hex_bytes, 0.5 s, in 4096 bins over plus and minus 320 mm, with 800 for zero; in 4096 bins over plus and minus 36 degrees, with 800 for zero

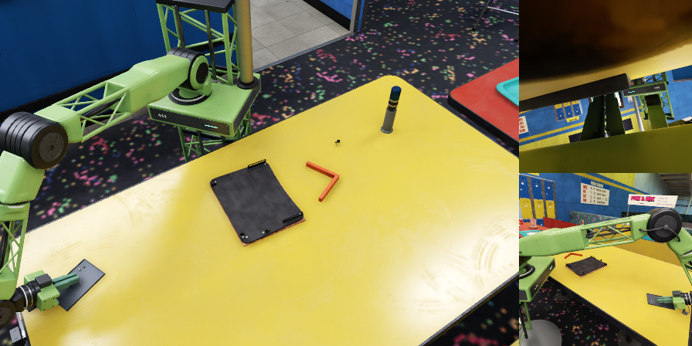R -587 1201 693, 63 45 63, -71 0 71, 5. Base. Camera 1971, -2 73 68, 100 3 0

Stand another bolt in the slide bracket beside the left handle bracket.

7427FA7A2800800800FEE800800800
